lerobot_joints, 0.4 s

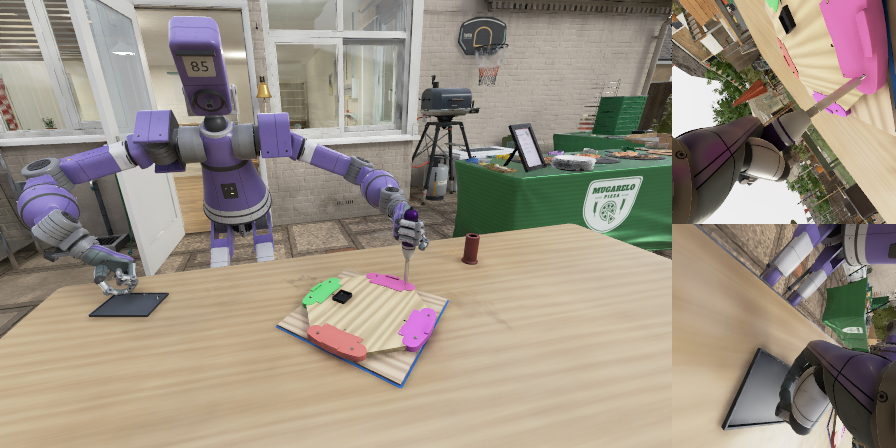R joints 77 75 -66 110 110 -52 -138, 453 -236 27, 63 30 -72, -68 65 -33, 0, tips 17 40 106, 19 50 107, 6 44 66, -10 42 59. L joints 32 67 -5 89 -21 2 -2, 613 526 167, 82 56 -7, -56 83 4, 0, tips 35 -64 102, 20 -37 69, 5 -36 68, -9 -33 62. Torso joints 355. Base. Camera 1214 188 464, -92 17 -36, 19 98 -3
{"right_j1.pos": 77.3, "right_j2.pos": 74.8, "right_j3.pos": -66.5, "right_j4.pos": 109.5, "right_j5.pos": 109.5, "right_j6.pos": -52.0, "right_j7.pos": -138.4, "right_grip.pos": 0, "right_thumb_x.pos": 17.4, "right_thumb_y.pos": 40.2, "right_thumb_z.pos": 106.0, "right_index_x.pos": 19.4, "right_index_y.pos": 50.4, "right_index_z.pos": 107.1, "right_middle_x.pos": 6.3, "right_middle_y.pos": 44.2, "right_middle_z.pos": 66.4, "right_ring_x.pos": -10.0, "right_ring_y.pos": 42.0, "right_ring_z.pos": 58.5, "left_j1.pos": 32.1, "left_j2.pos": 67.3, "left_j3.pos": -5.2, "left_j4.pos": 89.0, "left_j5.pos": -20.5, "left_j6.pos": 1.9, "left_j7.pos": -2.1, "left_grip.pos": 0, "left_thumb_x.pos": 35.2, "left_thumb_y.pos": -63.9, "left_thumb_z.pos": 102.1, "left_index_x.pos": 19.9, "left_index_y.pos": -36.9, "left_index_z.pos": 68.5, "left_middle_x.pos": 5.2, "left_middle_y.pos": -35.8, "left_middle_z.pos": 67.9, "left_ring_x.pos": -9.0, "left_ring_y.pos": -32.7, "left_ring_z.pos": 62.4, "t1.pos": 355.1, "forward.pos": 0.0, "left.pos": 0.0, "turn_left.pos": 0.0}

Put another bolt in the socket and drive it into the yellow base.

{"right_j1.pos": 77.4, "right_j2.pos": 74.8, "right_j3.pos": -66.5, "right_j4.pos": 109.5, "right_j5.pos": 109.4, "right_j6.pos": -52.0, "right_j7.pos": -138.2, "right_grip.pos": 0, "right_thumb_x.pos": 17.2, "right_thumb_y.pos": 41.7, "right_thumb_z.pos": 105.2, "right_index_x.pos": 20.1, "right_index_y.pos": 48.5, "right_index_z.pos": 105.3, "right_middle_x.pos": 6.2, "right_middle_y.pos": 44.3, "right_middle_z.pos": 66.4, "right_ring_x.pos": -9.9, "right_ring_y.pos": 41.2, "right_ring_z.pos": 59.2, "left_j1.pos": 32.6, "left_j2.pos": 67.2, "left_j3.pos": -6.0, "left_j4.pos": 88.6, "left_j5.pos": -20.5, "left_j6.pos": 2.0, "left_j7.pos": -2.1, "left_grip.pos": 0, "left_thumb_x.pos": 34.3, "left_thumb_y.pos": -65.4, "left_thumb_z.pos": 101.3, "left_index_x.pos": 20.8, "left_index_y.pos": -44.7, "left_index_z.pos": 57.7, "left_middle_x.pos": 6.1, "left_middle_y.pos": -46.8, "left_middle_z.pos": 58.9, "left_ring_x.pos": -10.5, "left_ring_y.pos": -43.4, "left_ring_z.pos": 54.0, "t1.pos": 355.1, "forward.pos": 0.0, "left.pos": 0.1, "turn_left.pos": 0.0}
